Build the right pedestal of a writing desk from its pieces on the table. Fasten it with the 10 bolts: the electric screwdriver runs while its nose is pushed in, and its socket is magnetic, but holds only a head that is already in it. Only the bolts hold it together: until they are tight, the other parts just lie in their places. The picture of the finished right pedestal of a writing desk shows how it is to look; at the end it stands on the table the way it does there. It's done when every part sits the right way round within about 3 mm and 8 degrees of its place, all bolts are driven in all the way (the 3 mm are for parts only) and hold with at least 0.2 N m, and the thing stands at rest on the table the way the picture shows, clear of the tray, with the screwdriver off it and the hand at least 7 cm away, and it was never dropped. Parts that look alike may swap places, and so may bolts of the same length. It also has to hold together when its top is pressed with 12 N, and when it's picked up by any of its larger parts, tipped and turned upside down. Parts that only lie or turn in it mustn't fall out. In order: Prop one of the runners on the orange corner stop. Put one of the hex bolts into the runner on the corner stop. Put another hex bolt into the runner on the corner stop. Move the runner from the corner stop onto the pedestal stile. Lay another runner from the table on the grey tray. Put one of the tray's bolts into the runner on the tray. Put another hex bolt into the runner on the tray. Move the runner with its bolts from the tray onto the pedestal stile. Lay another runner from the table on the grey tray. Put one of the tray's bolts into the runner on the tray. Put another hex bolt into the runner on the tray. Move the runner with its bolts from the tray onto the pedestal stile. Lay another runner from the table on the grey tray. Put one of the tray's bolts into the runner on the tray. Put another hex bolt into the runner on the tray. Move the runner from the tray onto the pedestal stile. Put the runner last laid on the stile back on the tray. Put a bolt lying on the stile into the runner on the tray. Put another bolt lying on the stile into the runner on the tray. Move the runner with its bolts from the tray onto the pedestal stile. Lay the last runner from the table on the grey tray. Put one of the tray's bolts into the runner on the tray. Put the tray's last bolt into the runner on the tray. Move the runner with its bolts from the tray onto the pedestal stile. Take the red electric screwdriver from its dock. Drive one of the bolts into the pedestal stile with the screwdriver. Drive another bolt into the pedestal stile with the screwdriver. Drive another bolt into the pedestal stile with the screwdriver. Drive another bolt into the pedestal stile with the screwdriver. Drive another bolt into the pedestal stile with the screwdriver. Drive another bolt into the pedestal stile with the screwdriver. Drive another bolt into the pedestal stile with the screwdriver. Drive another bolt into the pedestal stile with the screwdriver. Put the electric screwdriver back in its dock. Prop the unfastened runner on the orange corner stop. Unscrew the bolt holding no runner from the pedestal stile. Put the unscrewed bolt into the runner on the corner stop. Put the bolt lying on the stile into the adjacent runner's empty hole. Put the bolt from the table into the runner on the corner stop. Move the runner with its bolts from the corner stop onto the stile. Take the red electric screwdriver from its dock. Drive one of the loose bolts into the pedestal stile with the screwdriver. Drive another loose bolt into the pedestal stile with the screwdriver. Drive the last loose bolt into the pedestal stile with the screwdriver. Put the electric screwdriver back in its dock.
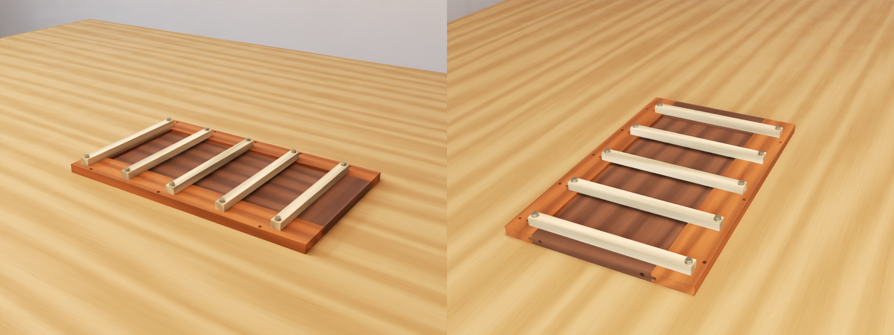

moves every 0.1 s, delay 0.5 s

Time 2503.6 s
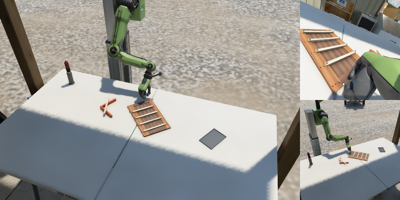C540 R494788600511598484436494423004t517533606i518561608m506543575r490540566e438724656

R500500500
hold
hold
hold
